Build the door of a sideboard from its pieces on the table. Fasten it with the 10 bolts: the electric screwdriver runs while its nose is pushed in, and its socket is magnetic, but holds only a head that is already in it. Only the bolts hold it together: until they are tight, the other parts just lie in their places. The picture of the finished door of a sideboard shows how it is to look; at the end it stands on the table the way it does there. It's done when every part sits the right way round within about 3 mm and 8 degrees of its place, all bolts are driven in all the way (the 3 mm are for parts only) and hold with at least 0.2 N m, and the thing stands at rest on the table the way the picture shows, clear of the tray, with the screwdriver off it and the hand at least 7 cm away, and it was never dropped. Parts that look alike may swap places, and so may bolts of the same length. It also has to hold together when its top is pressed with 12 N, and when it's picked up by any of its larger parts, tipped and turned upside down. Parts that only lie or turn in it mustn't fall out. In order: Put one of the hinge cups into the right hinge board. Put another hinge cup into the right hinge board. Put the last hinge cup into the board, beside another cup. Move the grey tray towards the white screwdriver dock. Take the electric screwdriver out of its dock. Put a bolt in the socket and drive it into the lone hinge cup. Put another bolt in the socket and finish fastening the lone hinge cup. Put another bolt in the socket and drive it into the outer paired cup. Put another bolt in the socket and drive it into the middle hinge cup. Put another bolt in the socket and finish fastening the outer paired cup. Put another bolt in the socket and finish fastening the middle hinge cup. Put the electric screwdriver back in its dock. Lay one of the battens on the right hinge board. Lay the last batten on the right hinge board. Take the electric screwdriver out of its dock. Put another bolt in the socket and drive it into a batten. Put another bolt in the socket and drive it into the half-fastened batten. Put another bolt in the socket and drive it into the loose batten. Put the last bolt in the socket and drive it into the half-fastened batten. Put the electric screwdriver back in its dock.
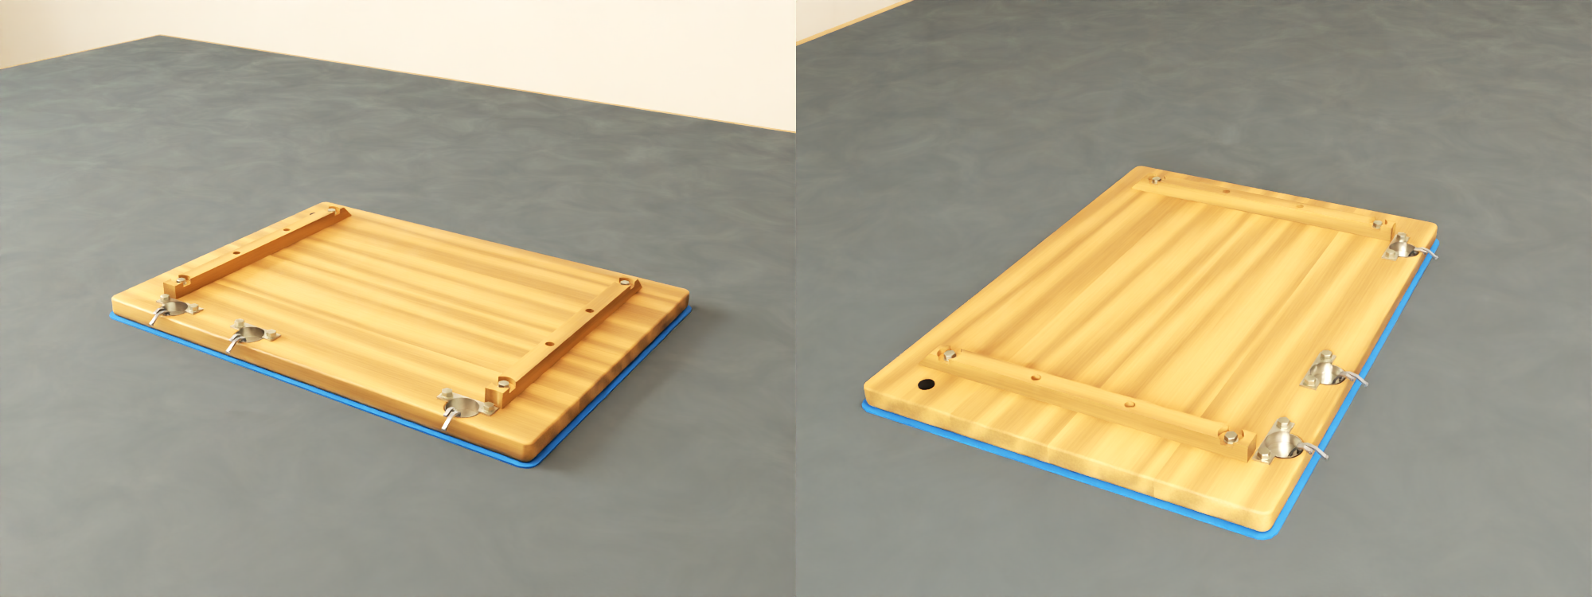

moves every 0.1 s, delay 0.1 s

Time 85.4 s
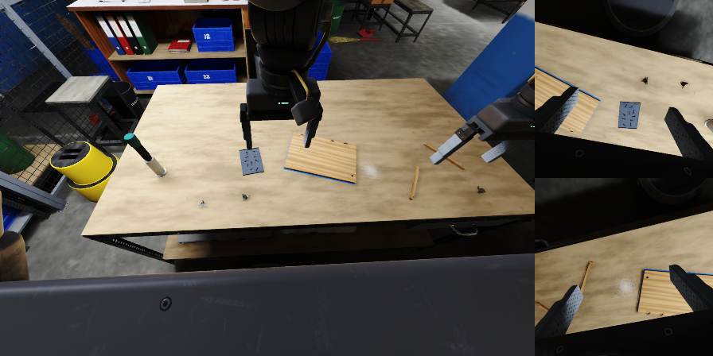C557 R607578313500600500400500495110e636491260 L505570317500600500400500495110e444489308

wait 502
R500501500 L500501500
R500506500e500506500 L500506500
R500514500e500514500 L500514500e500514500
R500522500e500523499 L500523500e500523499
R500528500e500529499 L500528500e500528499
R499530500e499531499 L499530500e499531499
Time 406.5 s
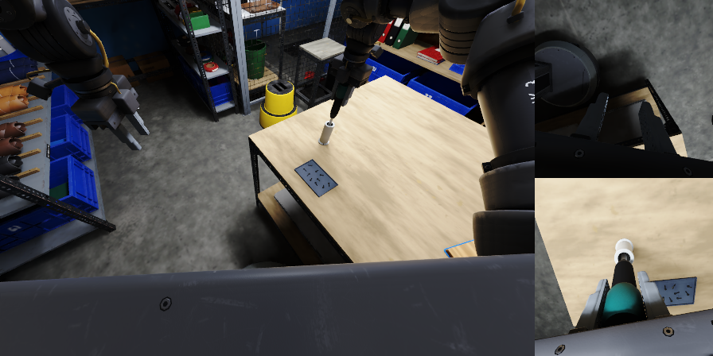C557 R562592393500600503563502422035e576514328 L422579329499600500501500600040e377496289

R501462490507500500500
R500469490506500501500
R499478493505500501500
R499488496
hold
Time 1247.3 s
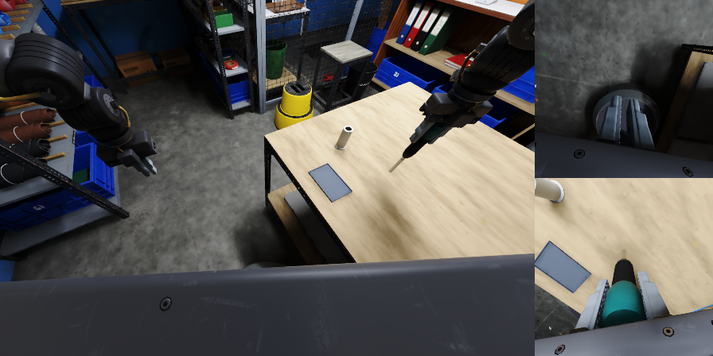C557 R608592341500600501599500490035e637511288 L412610327500600499591501542009e365521294

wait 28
R498498501
R496496504501502500500
R491493510501504500500
R486490517502506500500
R480487525502509500500
R475484532503511500500
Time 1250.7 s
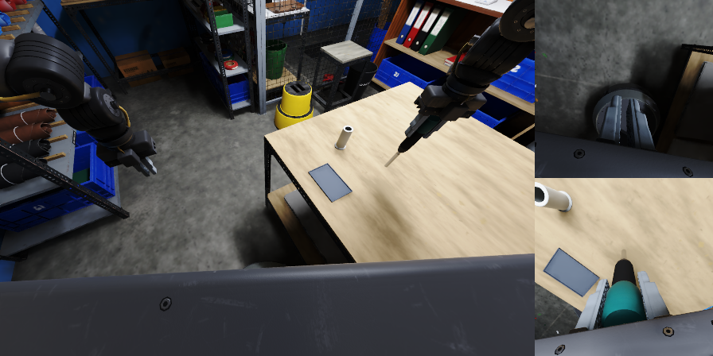C557 R603588348500600503598501481035e632508293 L412610327500600499591501542009e365521294

R472482536504513500500
R470481538505513500500
R470480537504513500500
R470480537504513500500e463488524
R471483536504513501500
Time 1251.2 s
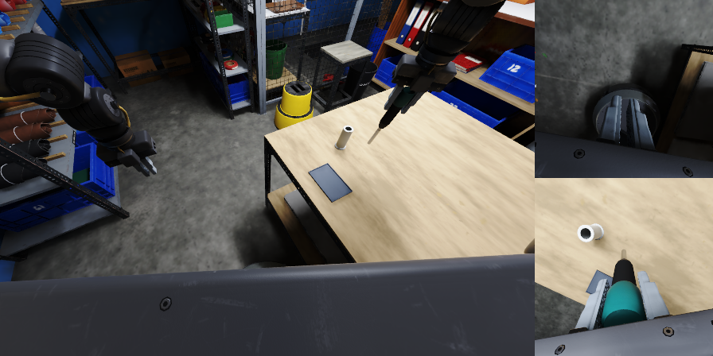C557 R589580366501600509592502460035e616503306 L412610327500600499591501542009e365521294

R474486534504512501500
R479489528504511501500
R484494521503508500500
R490498513502505500500
R495500507
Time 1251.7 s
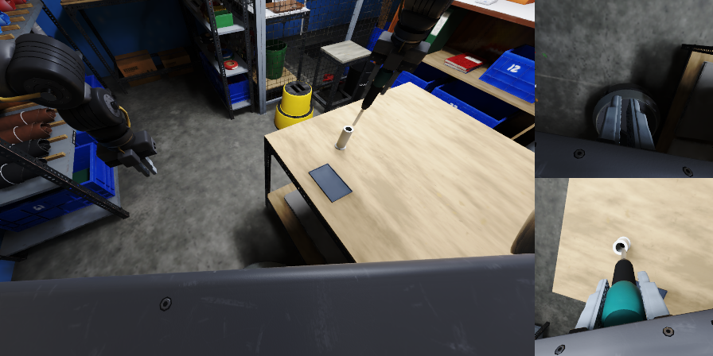C557 R579576380502599513584506446035e603502314 L412610327500600499591501542009e365521294

R498501502501501500500
hold
hold
hold
hold
hold
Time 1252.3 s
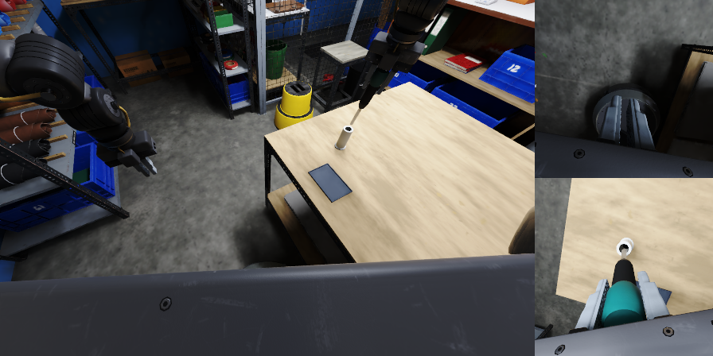C557 R578576380502599514583506445035e602503314 L412610327500600499591501542009e365521294

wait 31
R500499500
R500502502499500501500
R500507504498500501500
R500513506497500500500
R501519508496500500500
R501524509494500500500
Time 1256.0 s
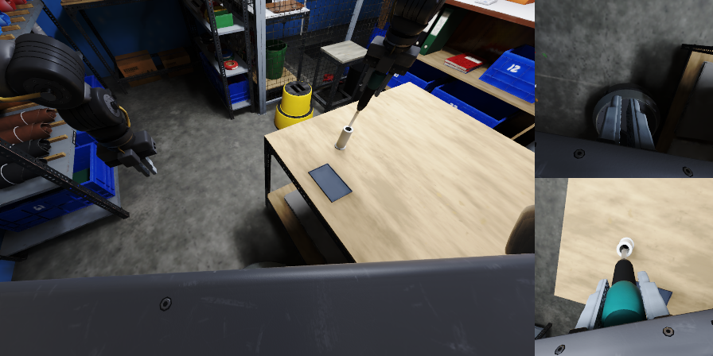C557 R579580382501599511583505445035e601505317 L412610327500600499591501542009e365521294

R501527508494500501500
R501528508495500501500
R502529507496500500500
R501529504497500500500
R501527501
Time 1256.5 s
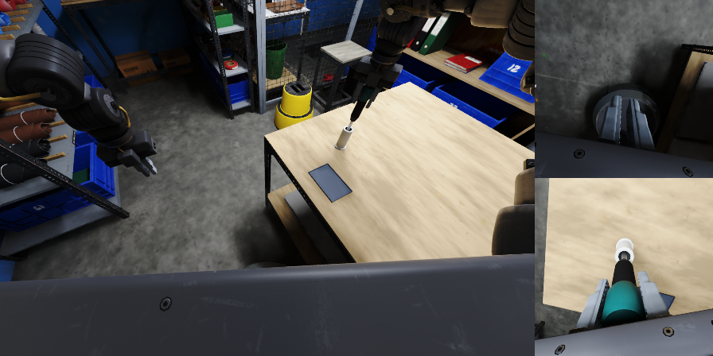C557 R579596386500600501583500445035e592516325 L412610327500600499591501542009e365521294

R500522500
R500516499
R500511499
R500508499
R499504500
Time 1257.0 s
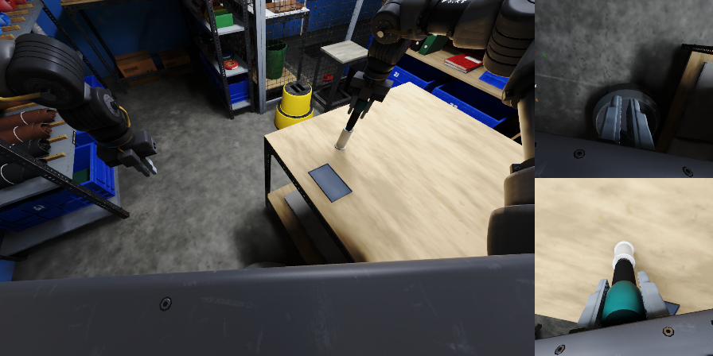C557 R579605386500600501583500445035e594521327 L412610327500600499591501542009e365521294

R500502500
R500500499499500500500
hold
R500499500
hold
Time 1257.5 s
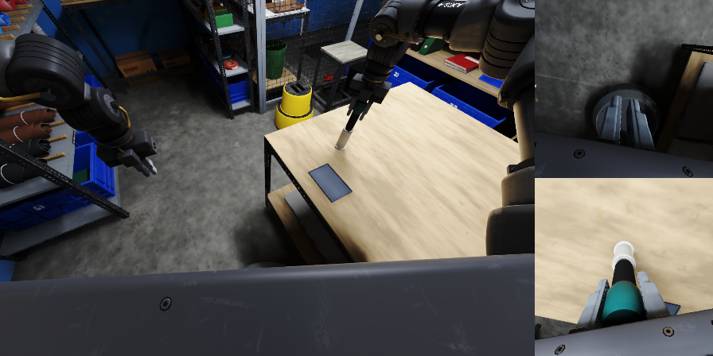C557 R579606386500600500583500445035e593522327 L412610327500600499591501542009e365521294

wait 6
R500500499500500500515
R500500499500500500510e500496499
hold
hold
hold
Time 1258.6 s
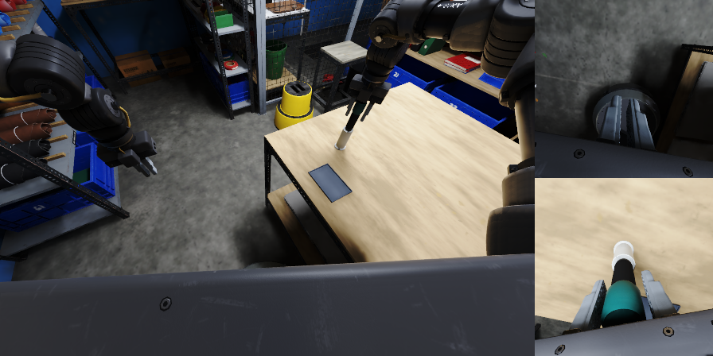C557 R579606386500600500583500445045e593522327 L412610327500600499591501542009e365522294

hold
R500498500500500500520
R500495500
R500490500
R500483500
R500476500
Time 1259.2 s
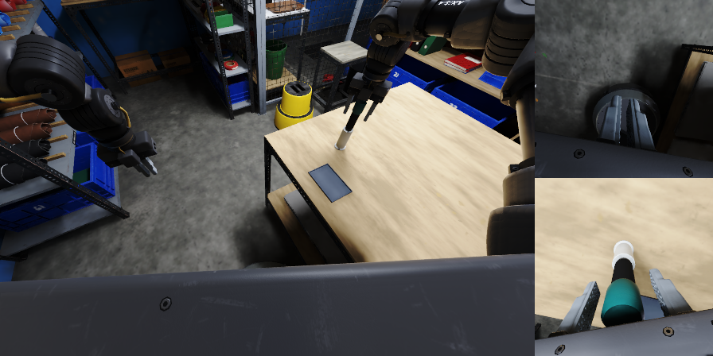C557 R579604386500600500583500445065e593520327 L412610327500600499591501542009e365521294

R500468500
R499463498
R499462492
R499466487
R499474485
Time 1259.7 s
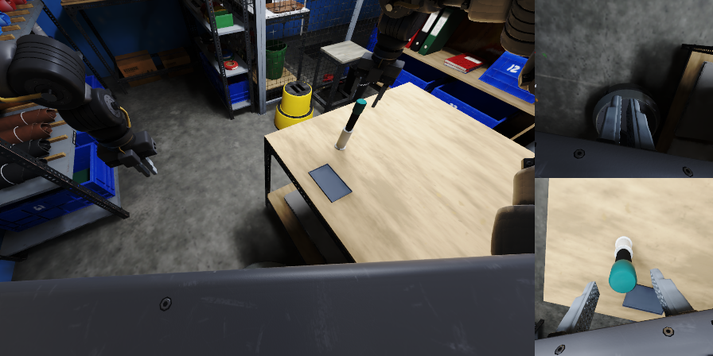C557 R579587385500600500583500445065e592509323 L412610327500600499591501542009e365521294

R499484486e508484488
R499492491500500500500
hold
hold
hold
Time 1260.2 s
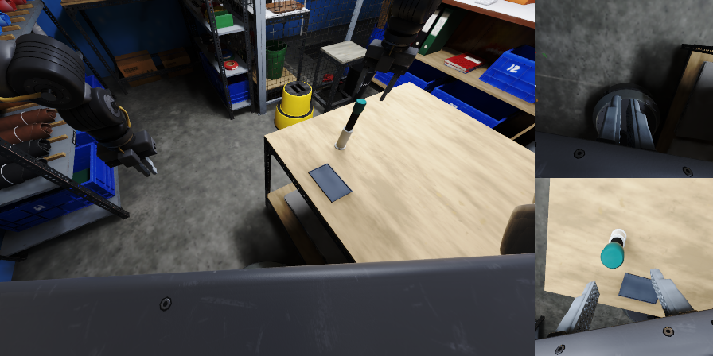C557 R579581380500600501583500445065e594505320 L412610327500600499591501542009e365521294

hold
R500500500
hold
hold
hold
